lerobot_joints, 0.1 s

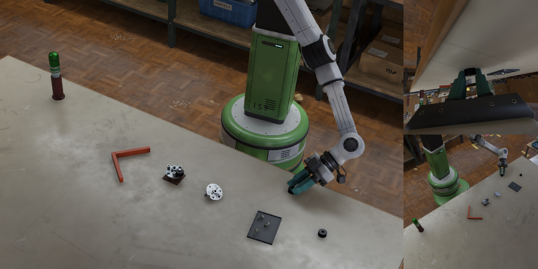R joints -102 37 93 43 -105 -71 123, 642 275 20, 49 -61 -62, 78 62 0, 25. Torso joints 588. Base. Camera 2071 450 1349, -73 -26 -63, -37 93 5
{"j1.pos": -101.6, "j2.pos": 37.5, "j3.pos": 93.0, "j4.pos": 43.3, "j5.pos": -105.3, "j6.pos": -71.1, "j7.pos": 122.7, "grip.pos": 26, "t1.pos": 588.4, "forward.pos": 0.0, "left.pos": 0.0, "turn_left.pos": 0.0}

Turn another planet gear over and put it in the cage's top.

{"j1.pos": -104.0, "j2.pos": 38.3, "j3.pos": 95.1, "j4.pos": 48.1, "j5.pos": -102.1, "j6.pos": -69.1, "j7.pos": 118.4, "grip.pos": 0, "t1.pos": 588.5, "forward.pos": 0.0, "left.pos": 0.0, "turn_left.pos": 0.0}
